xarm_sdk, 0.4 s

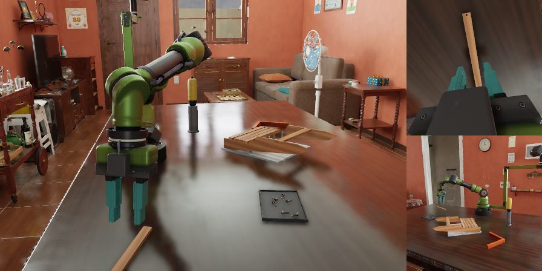R 6 -540 81, -6 -14 -99, -95 31 2, 36. Camera 73 -1130 382, 11 96 -27, 99 -12 -2
arm.set_servo_cartesian([6.0, -540.5, 81.0, 179.1, -8.8, -107.9])
arm.set_gripper_position(322)

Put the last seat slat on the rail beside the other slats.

arm.set_servo_cartesian([-18.5, -614.2, 62.5, 179.4, -22.2, -108.9])
